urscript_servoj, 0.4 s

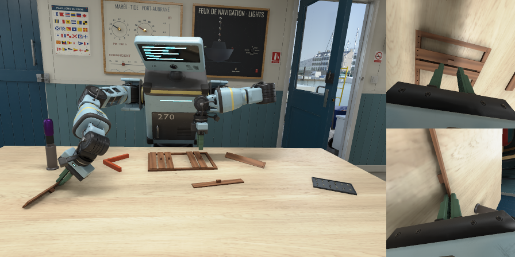R joints 127 25 -126 53 82 -94 43, 631 -425 784, -17 -66 -73, -19 -71 68, 4. L joints 135 34 -102 130 94 -81 8, 375 113 838, 0 2 -100, 100 7 0, 32. Torso joints 312. Base. Camera 1498 -50 1194, -97 11 -23, 10 99 4
servoj([2.2241, 0.4318, -2.1973, 0.9312, 1.4297, -1.6413, 0.7480]) # right
rq_move(246) # right
servoj([2.3516, 0.5921, -1.7755, 2.2604, 1.6442, -1.4153, 0.1412]) # left
rq_move(181) # left
set_torso([0.312])
set_base([0.000, 0.000, 0.0000])

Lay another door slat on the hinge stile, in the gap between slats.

servoj([2.2857, 0.4570, -2.1781, 0.9796, 1.4273, -1.6940, 0.7376]) # right
rq_move(255) # right
servoj([2.4115, 0.6184, -1.7067, 2.2548, 1.6875, -1.4384, 0.1596]) # left
rq_move(173) # left
